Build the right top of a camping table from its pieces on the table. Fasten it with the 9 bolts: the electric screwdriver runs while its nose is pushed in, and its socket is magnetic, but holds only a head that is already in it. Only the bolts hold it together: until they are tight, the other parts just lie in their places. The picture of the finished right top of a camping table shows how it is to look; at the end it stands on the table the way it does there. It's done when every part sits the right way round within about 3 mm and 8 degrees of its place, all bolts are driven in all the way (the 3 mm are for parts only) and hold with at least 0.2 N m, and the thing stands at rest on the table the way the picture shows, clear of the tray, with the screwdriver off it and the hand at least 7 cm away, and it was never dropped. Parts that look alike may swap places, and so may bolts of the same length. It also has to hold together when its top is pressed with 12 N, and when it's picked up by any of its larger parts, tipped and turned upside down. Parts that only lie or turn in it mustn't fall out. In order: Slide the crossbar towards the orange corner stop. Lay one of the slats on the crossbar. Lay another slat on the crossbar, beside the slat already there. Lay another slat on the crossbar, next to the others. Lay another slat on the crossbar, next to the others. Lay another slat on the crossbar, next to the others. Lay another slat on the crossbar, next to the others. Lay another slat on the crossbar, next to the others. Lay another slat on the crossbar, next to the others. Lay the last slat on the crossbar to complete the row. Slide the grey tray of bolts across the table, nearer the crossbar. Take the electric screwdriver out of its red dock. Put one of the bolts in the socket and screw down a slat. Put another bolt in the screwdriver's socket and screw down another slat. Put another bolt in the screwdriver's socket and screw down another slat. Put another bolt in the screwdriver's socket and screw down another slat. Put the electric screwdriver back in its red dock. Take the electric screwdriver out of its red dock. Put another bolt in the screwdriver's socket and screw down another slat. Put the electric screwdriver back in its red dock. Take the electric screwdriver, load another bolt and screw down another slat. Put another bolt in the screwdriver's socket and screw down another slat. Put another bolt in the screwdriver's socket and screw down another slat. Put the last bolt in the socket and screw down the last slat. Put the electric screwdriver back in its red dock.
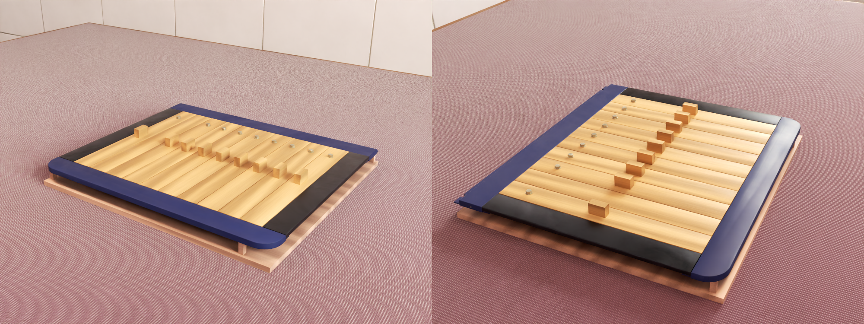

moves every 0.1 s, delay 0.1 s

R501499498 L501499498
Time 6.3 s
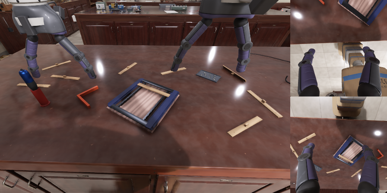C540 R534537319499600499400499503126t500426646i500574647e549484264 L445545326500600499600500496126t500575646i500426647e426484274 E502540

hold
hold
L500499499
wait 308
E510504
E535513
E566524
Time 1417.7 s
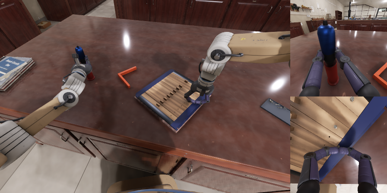C550 R561633349501600501597499474000t500492629i500506629e592540311 L422604402493510599600499507016t500491650i500458657e411585280 E492550

Rt500511493i500484489 Lt502448453i498568481
R500499499 Lt502449455i498569481
Ri500483488 Lt502448453i498568481
R500499499t500512492i500482487 Lt502449455i498568481
Ri500481487 Lt502448453i498568481
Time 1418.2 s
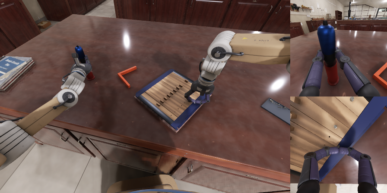C550 R561632348501600501597499474000t500493629i500506629e593541311 L422604402493510599600499507016t500491650i500459657e411585280 E492550

Rt500512492i500481486 Lt502449455i498568481
Ri500480485 Lt502448453i498568481
R500499498t500513492i500479485 Lt502449455i498568481
Rt500513491i500479484 Lt502448453i498568481
Rt500512492i500480485 Lt502449455i498568481
Rt500510494i500483488 Lt502448453i498568481
Rt500507496i500486491 Lt502449455i498568481
R500499499t500505497i500490493 Lt502448453i498568481
Rt500502499i500493496 Lt502449455i498568481
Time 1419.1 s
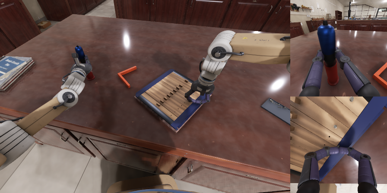C550 R561632348501600501597499474000t500493629i500506629e593541311 L422604402493510599600499507016t500491650i500459657e411585280 E492550

Rt500501500i500496498 Lt502448453i498568481
R500498499t500502499i500495497 Lt502449455i498568481
Ri500494496 Lt502448454i498568481
Rt500504498i500493495 Lt502449455i498568481
Ri500492495 Lt502448454i498568481
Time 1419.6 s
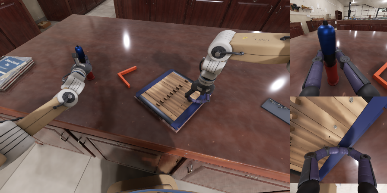C550 R561632349501600501597499474000t500493629i500506630e592541311 L422604401493510599600499507016t500491650i500459657e411585280 E492550

Rt500505498 Lt502449455i498568481
R500498498i500491494 Lt502448453i498568481
Rt500505497i500490493 Lt502449455i498568481
Ri500490494 Lt502448453i498568481
Rt500502499i500494496 Lt502449455i498568481
R500498499 Lt502448453i498568481
Lt502449455i498568481
Lt502448453i498568481
R500498498 Lt502449455i498568481
Lt502448453i498568481
Lt502449455i498568481
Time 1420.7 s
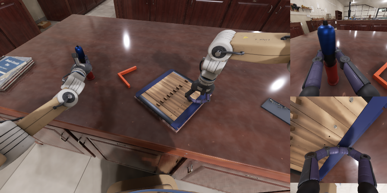C550 R561632348501600501597499474000t500493629i500506630e593541311 L422604401493510599600499507016t500491650i500459657e411585280 E492550

R500498499 Lt502448453i498568481
Lt502449455i498568481
R500497499 Lt502448453i498568481
R500496498 Lt502449455i498568481
R500495498 Lt502448453i498568481
R500494498 Lt502449455i498568481
R499493499 Lt502448453i498568481
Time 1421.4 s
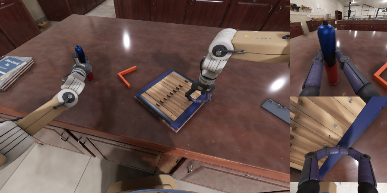C550 R561630348501600501597499474000t500493629i500506630e593540310 L422604401493510599600499507016t500491650i500459657e411585280 E492550

R499493499e496493501 Lt502449455i498568481
R500493499t500502500 Lt502448453i498568481e505496502
R501494498 Lt502449455i498568481e508492502
Lt502448453i498568481e511487502
Rt500502499 Lt502449455i498568481e512488502
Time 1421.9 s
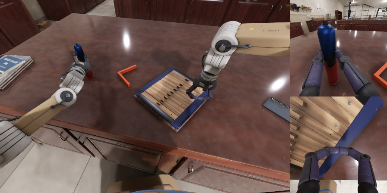C550 R561625348501600501597499474000t500493630i500506630e593535310 L422601401493510599600499507016t500491650i500459657e409585280 E492550

Ri500493495 Lt502448453i498568481e511488502
Rt500503498i500492494 Lt502449455i498568481
Ri500491494 Lt502448453i498568481
Rt500504498i500490493 Lt502449455i498568481
Lt502448453i498568481
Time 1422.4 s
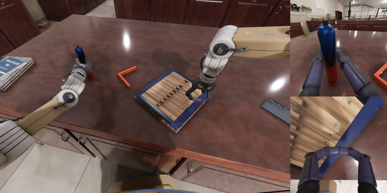C550 R561628348501600501597499474000t500493629i500506630e592537310 L422604402493510599600499507016t500491650i500459657e411585280 E492550

Rt500505497i500489492 Lt502449455i498568481
Lt502448453i498568481
Rt500506497i500488491 Lt502449455i498568481
Ri500487491 Lt502448453i498568481
Rt500507496i500486490 Lt502449455i498568481
Ri500486489 Lt502448453i498568481
Rt500508495i500485488 Lt502449455i498568481
Rt500505497i500488491 Lt502448453i498568481
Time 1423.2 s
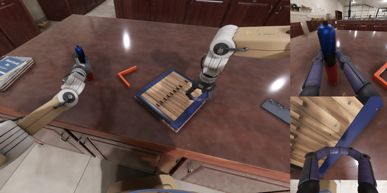C550 R561628348501600501597499474000t500494629i500506630e593536310 L422604402493510599600499507016t500491650i500459657e411585280 E492550

Rt500502499i500492494 Lt502449455i498568481
Rt500501500i500494496 Lt502448453i498568481
Lt502449455i498568481
Lt502448453i498568481
Lt502449455i498568481
Lt502448453i498568481
Lt502449455i498568481
Lt502448453i498568481
Lt502449455i498568481
Lt502448453i498568481
Lt502449455i498568481
Lt502448453i498568481
Lt502449455i498568481
Lt502448453i498568481
Lt502449455i498568481
Lt502448453i498568481
Lt502449455i498568481
Lt502448453i498568481
Lt502449455i498568481
Lt502448453i498568481
Lt502449454i498568481
Lt502448453i498568481
Lt502449454i498568481
Lt502448453i498568481
Lt502449455i498568481
Lt502448453i498568481
Lt502449455i498568481
Lt502448453i498568481
Lt502449455i498568481
Lt502448453i498568481
Lt502449455i498568481
Lt502448453i498568481
Lt502449455i498568481
Lt502448453i498568481
Lt502449455i498568481
Lt502448453i498568481
Lt502449455i498568481
Lt502448453i498568481
Lt502449455i498568481
Lt502448453i498568481
Lt502449455i498568481
Lt502448454i498568481
Lt502449455i498568481
Lt502448454i498568481
Lt502449455i498568481
Lt502448453i498568481
Lt502449455i498568481
Lt502448453i498568481
Lt502449455i498568481
L500497498t502448453i498568481
L500496498500500500500t502449455i498568481
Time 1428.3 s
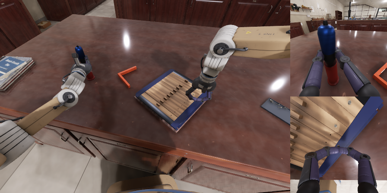C550 R561628348501600501597499474000t500493629i500506630e593536310 L422604402493510599600499507016t500491650i500459657e411585280 E492550

L500492498t502448453i498568481
L500486498t502449455i498568481
L500479498t502448453i498568481
L499474498t502449455i498568481
L500468499t502448453i498568481
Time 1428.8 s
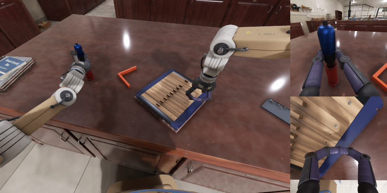C550 R561628348501600501597499474000t500493629i500506630e593536310 L422600401493510599600498507016t500491650i500459657e408584280 E492550

L499462499t502449455i498568481
L500459499t502448453i498568481e491485505
L499460498t502449455i498568481
L499463498t502448453i498568481
L499467498t502449455i498568481
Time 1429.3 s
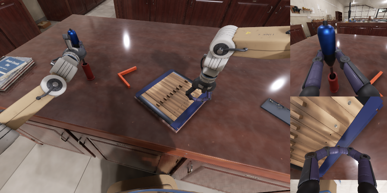C550 R561628348501600501597499474000t500493629i500506630e592537310 L422582401493510599600498507016t500491650i500459657e403579281 E492550

L500472499t502448453i498568481
L500481499t502449455i498568481e499490505
L500487499t502448453i498568481
Lt502449455i498568481
Lt502448453i498568481
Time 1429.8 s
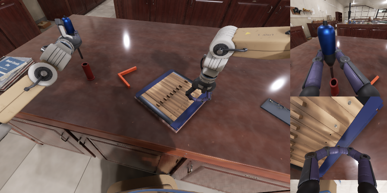C550 R561629348501600501597499474000t500493629i500506630e592537310 L422571401493510599600498507016t500491650i500459657e400575282 E492550

Lt502449455i498568481
Lt502448453i498568481
Lt502449455i498568481
Lt502448453i498568481
Lt502449455i498568481
Lt502448453i498568481
Lt502449455i498568481
Lt502448453i498568481
Lt502449455i498568481
Lt502448453i498568481
Lt502449455i498568481
Lt502448453i498568481
Lt502449455i498568481
Lt502448453i498568481
Lt502449455i498568481
Lt502448453i498568481
Lt502449455i498568481
Lt502448453i498568481
Lt502449455i498568481
Lt502448453i498568481
Lt502449455i498568481
Lt502448453i498568481
Lt502449455i498568481
Lt502448453i498568481
Lt502449455i498568481
Lt502448453i498568481
Lt502449455i498568481
Lt502448453i498568481
Lt502449455i498568481
Lt502448453i498568481
Lt502449454i498568481
Lt502448453i498568481
Lt502449455i498568481
Lt502448453i498568481
Lt502449455i498568481
R500497498 Lt502448453i498568481
R500494499 Lt502449455i498568481
R500491499 Lt502448453i498568481
R500487499 Lt502449455i498568481
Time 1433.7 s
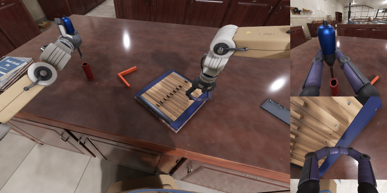C550 R561628348501600501597499474000t500493629i500506630e593536310 L422571401493510599600498507016t500491650i500459657e400575282 E492550

R500486499 Lt502448453i498568481
R500488498 Lt502449455i498568481
R500491498 Lt502448453i498568481
R500495498 Lt502449455i498568481
Lt502448453i498568481
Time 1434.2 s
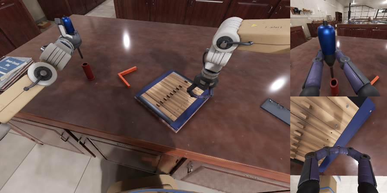C550 R561623348501600501597499474000t500493629i500506630e593533310 L422571401493510599600498507016t500491650i500459657e400575282 E492550

Lt502449455i498568481
Lt502448453i498568481
Lt502449455i498568481
Lt502448454i498568481
Lt502449455i498568481
Lt502448454i498568481
Lt502449455i498568481
Lt502448453i498568481
Lt502449455i498568481
Lt502448453i498568481
Lt502449455i498568481
Lt502448453i498568481
Lt502449455i498568481
Lt502448453i498568481
Lt502449455i498568481
Lt502448453i498568481
Lt502449455i498568481
Lt502448453i498568481
Lt502449455i498568481
Lt502448453i498568481
Lt502449455i498568481
Lt502448453i498568481
Lt502449455i498568481
Lt502448453i498568481
Lt502449455i498568481
Lt502448453i498568481
Lt502449455i498568481
Lt502448453i498568481
Lt502449455i498568481
Lt502448453i498568481
Lt502449455i498568481
Lt502448453i498568481
Lt502449455i498568481
Lt502448453i498568481
Lt502449455i498568481
Lt502448453i498568481
R499498498 Lt502449455i498568481
R498496498500503499500 Lt502448453i498568481
R497494498500507499500 L501498497t502449455i498568481
R494491498500512498500e489493503 L502498497t502448453i498568481
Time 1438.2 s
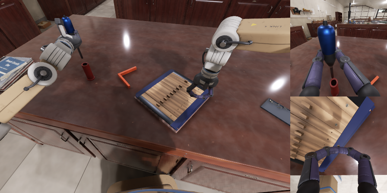C550 R561622348502600501596499471000t500493629i500506630e593533310 L422571401493510599600498507016t500491650i500459657e400575282 E492550

R491489496500517497500e484488503 L503498497499500500500t502449455i498568481
R489485495500523496500e480485503 L504498496499501499500t502448453i498568481
R487482494500529496500e478485503 L505498496t502449455i498568481
R485480492500533496500e477483503 L506497496499501499500t502448453i498568481
R485482489499536496500e478485502 L507499495t502449455i498568481
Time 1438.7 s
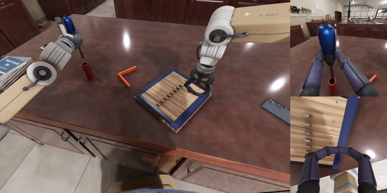C550 R556615347507600499577494436000t500493629i500506630e587526311 L424571400494511599600497507016t500491650i500459657e400576282 E492550

R484483487499539497500e480487500 L508499494499501499500t502448453i498568481
R484485484498541498500e485489499 L510501493498501499500t502449455i498568481
R484486483497542500500e492492499 L512499493498502498500t502448453i498568481
R485489482497541502500e498494498 L513498493498502498500t502449455i498568481
R486494481496541503500 L513500493498502499500t502448453i498568481
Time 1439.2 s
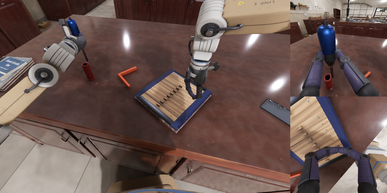C550 R546607339505599490509489401000t500493629i500506630e580519310 L429572398497515599600494504016t500491650i500459657e401577281 E492550

R486496481495540504500 L514499493498502499500t502449455i497568481
R485499482494540506500 L516499492497502498500t502448453i497568481
R485502484494540507500 L518500491497502497500t502449455i497568481
R484503488493540507500 L516500491497502498500t502448453i497568481e505500501
R484503492493539507500 L515500491497502498500t502449455i497568481
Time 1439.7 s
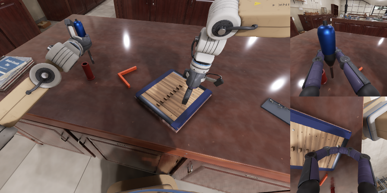C550 R538607331486598483444478420000t500493629i500506630e589525310 L437573394501520598600490501016t500491650i500459657e403579281 E492550

R482504494492538508500 L516500491497502498500t502448453i497568481
R482505498493536508500 L517501491497502497500t502449455i497568481
R481505502492537509500 L518501491497502497500t502448453i497568481
R480505504492538510500 L518501491497502498500t502449455i497568481
R478505507491538510500 L517500491497502498500t502448454i497567481e507500502
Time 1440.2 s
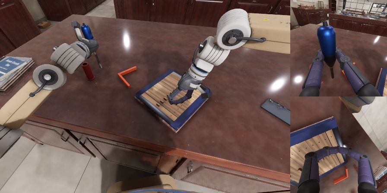C550 R529610331464592487413461470000t500493629i500505630e596534309 L445574390505525597599486499014t500491650i500460657e405580281 E492550

R477505510491538510500 L515500491497502498500t502449455i497566482
R476505513491539511500 L516500491497502497500t502449454i497566482
R476505514491538512500 L517501491497503497500t502449455i497566482
R477504515491536513500 L516500491497502498500t502449454i497566482
R476504516491536513500e501522497 L515500491497502498500t502450456i497566482
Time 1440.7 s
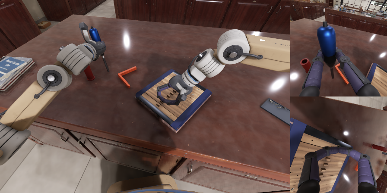C550 R515614339442581507428445542000t500493629i500505630e601549307 L455576386510530595598481496014t500491650i500460657e410583281 E492550

R477504517492535513500 L516500491498502498500t502449454i497566482e515508499
R478504516492533513500 L517501491497502498500t502450456i497565482
R480503514493529513500 L518501490497502497500t502449455i497565483
R482503513493528514500 L517500490497502497500t502450456i497565483
R483502512493527514500 L515501491497502498500t502449455i497565483
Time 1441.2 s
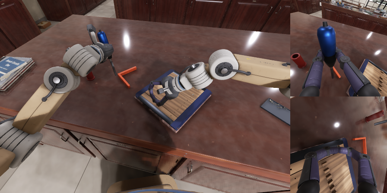C550 R505616348435571528471443577000t500493629i500505630e599558306 L463577382515534593597476493014t500491650i500460657e415586281 E492550

R484502511493526514500 L515501492497502498500t502450456i497565483
R484503510493525514500e490521497 L516501491497502497500t502449455i497565483
R486503509494523514500 L516500491497502497500t502450457i497565483
R487503507494521514500 L515500492498502498500t502450455i497565483
R488503507494521515500 L514500492498502498500t502450457i497565483
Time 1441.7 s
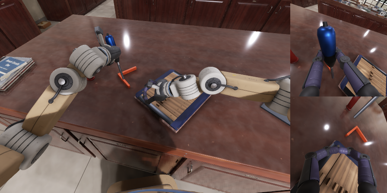C550 R498618354436560549522454586000t500493629i500505630e596569304 L471579378520538590595471491014t500491650i500460657e421588280 E492550

R488502506494519515500 L512500492498502498500t502450456i497565483
R490502505495518514500e489520493 L512500492498502498500t502450457i497565483
R490502504495517514500 L512500493498502499500t502450456i497565483
R491502503496516514500 L510500494498501499500t502451457i497565483e513503498
R491502503496514514500 L508500495498501499500t502450456i497565483
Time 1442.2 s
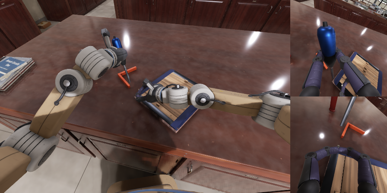C550 R493620358440550563559474577000t500493629i500505630e590580300 L478580375524541588594468489014t500491650i500460657e425589280 E492550

R492502502496513513500 L508500495498501499500t502451458i497565484
R494501502497512512500 L507499495499501499500t502450456i497565484
R495500501498511510500 L505499495499501499500t502451458i497565484
R495501500498509508500e490509496 L504498496t502450457i497566483
R495501500498506507500 L503498497t502451458i497566483
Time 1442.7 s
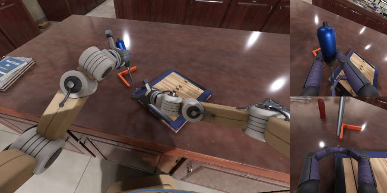C550 R489621360446542573579495562000t500493629i500505630e584589295 L482581373526543586593466488015t500491650i500459657e430590279 E492550

R497499500499504505500 Lt502450457i497566483
R498499499500503503500 L501498499t502451458i497566483
Lt502450457i497566482
R500499499 L500498498t502451458i497566482
Lt502450457i497566482
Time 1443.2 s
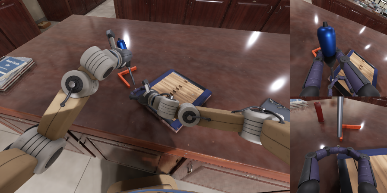C550 R488622360447540575581499558000t500493629i500505630e582591295 L483581373527543586593465488014t500491650i500460657e430590279 E492550

Lt502451458i497566482
Lt502450457i497566482
Lt502451459i497566482
Lt502450457i497566482
Lt502451459i497566482
Lt502450457i497566482 B500499500
Lt502451459i497566482 B498493496
Lt502451458i497566482 B495482490
L503497498500500500500t502451459i497566482 B491469483
Lt502451458i497566482 B487458477
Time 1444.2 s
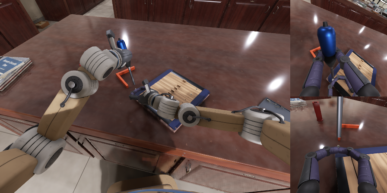C550 R489622360447540575581499558000t500493629i500505630e587590293 L483581373527543586593465488014t500491650i500460657e435590279 E492550

Lt502451459i497566482 B485450473
Lt502451458i497566482 B483444470
Lt502451459i497566482 B483443469
Lt502451458i497566482 B483444470
Lt502451459i497566482 B485449473
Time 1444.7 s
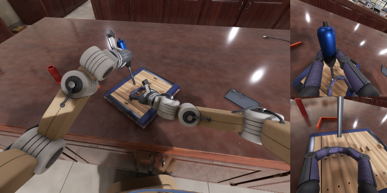C550 R489622360447540575581499558000t500493629i500505630e586591293 L483580373527543586593465488014t500491650i500460657e434590279 E492550

Lt502451458i497566482 B488458477
Lt502451459i497566482 B491469483
Lt502451458i497566482 B494480490
Lt502451459i497566482
Lt502451458i497566482
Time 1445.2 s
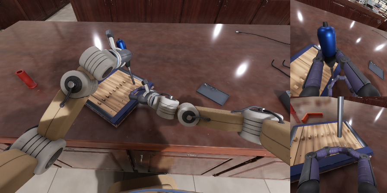C550 R488622360447540575581499558000t500493629i500505630e581591295 L482580373526543586593465489014t500491650i500460657e429590279 E492550

Lt502451459i497566482
Lt502451458i497566482
Lt502451459i497566482
Lt502451458i497566482
Lt502451459i497566482
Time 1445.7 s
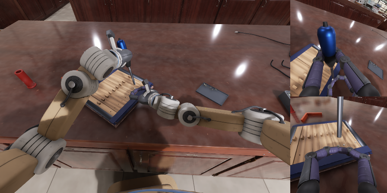C550 R489622360447540575581499558000t500493629i500505630e582591295 L483581373527543586593465489014t500491650i500460657e430590279 E492550

Lt502451458i497566482
Lt502451459i497566482
Lt502451458i497566482
Lt502451459i497566482
Lt502451458i497566482
Lt502451459i497566482
Lt502451458i497566482
Lt502451459i497566482
Lt502451458i497566481
Lt502451459i497566481
Lt502451458i497566481
Lt502451459i497565482
Lt502451458i497565482
Lt502451459i497565482
Lt502451458i497565482
Lt502451459i497565482
Lt502451458i497565482
Lt502451459i497565482
Lt502451458i497564483
Lt502451459i497564483
Lt502451458i497564483
Lt502451459i497565483
Lt502451458i497565483
Lt502451459i497565483
Lt502451458i497565483
Lt502452459i497565483
Lt502451458i497566483
Lt502452459i497566483
Lt503451458i497566482
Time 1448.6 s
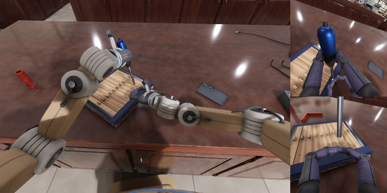C550 R489622360447540575581499558000t500493629i500505630e582591295 L483581373527543586593465489014t500491650i500460657e430590279 E492550

Lt502452459i497566482
Lt503451458i497567482
Lt502452459i497566482
Lt503451458i497566482
Lt502452459i497566482
Lt503451458i497566482
Lt502452459i497566482
Lt503451458i497566482
Lt502452459i497566482
Lt503451458i497566482
Lt503452459i497566482
Lt503451458i497566482
Lt503452459i497566482
Lt503451458i497566482
Lt503452459i497566482
Lt503451458i497566482
Lt503452459i497566482
Lt503451458i497566482
Lt503452459i497566482
Lt503451458i497566482
R500500499 L499500499t503452459i497566482
R499501499 L498502500499500500500t503451458i497566482
R499504499 L498505501498500500500t503452459i497566482
R499506500 L498507501498500500500t503451458i497566482
R499507500 L498510501498500500500t503452459i497566482
R498508499 L497512501t503451458i497566482
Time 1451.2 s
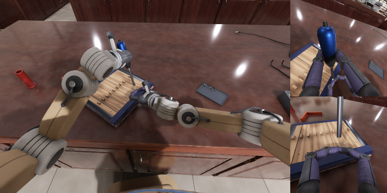C550 R488624360447540575581499558000t500493629i500505630e581592294 L482584374527545585593465489014t500491650i500460657e431591278 E492550

R498509499 L498513501499501500500t503452459i497566482
R498510499 L498513500498500500500t503451458i497566482
R499510499 L499511500t503452459i497566482
R499508499 L499509499500500500500t503451458i497566482
R500506499 L499507498t503452459i497566482
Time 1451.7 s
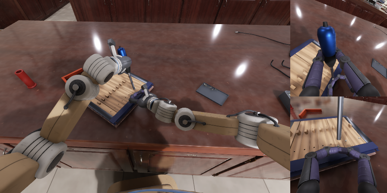C550 R488629360447540575581499558000t500493629i500505630e580593293 L482591375527547584593464490014t500491650i500460657e431593277 E492550

R499504499 L500504498t503451458i497566481
R500502499 L500502499t503452459i497566481
R500500499 Lt503451458i497566481
R500499499 Lt503452459i497565482
Lt503451458i497565482
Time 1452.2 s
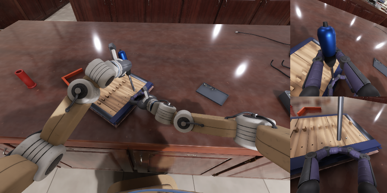C550 R488632360447540575581499558000t500493629i500505630e579594292 L482594375527547584593464490013t500491650i500461657e430594276 E492550

Lt503452459i497565482
R500499499500499500500 Lt503451458i497565482
Lt503452459i497565482
Lt503451458i497565483
Lt503452459i497564483
Lt503451458i497565483
Lt503452459i497566483
Lt503451458i497566483
